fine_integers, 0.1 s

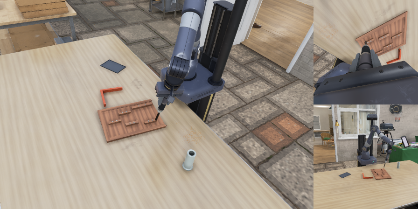R 370 237 970, 0 -25 -97, 94 -33 9, 30. Base. Camera 844 817 1641, -44 -59 -68, -84 54 8
36973,23729,97019,23890,16830,-2148,2967,0,0,0

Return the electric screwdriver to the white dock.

37008,25841,98272,24074,16955,-1854,81,9,-4,-2
